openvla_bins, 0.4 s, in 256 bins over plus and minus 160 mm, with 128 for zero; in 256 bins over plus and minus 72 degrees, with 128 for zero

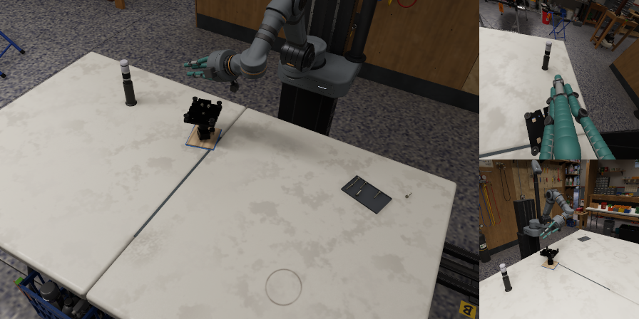R -168 -316 1448, -71 -10 70, 9 -99 -5, 22. Base. Camera 1098, 4 -71 -71

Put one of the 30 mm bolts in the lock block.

187 161 115 129 137 109 42 128 128 128
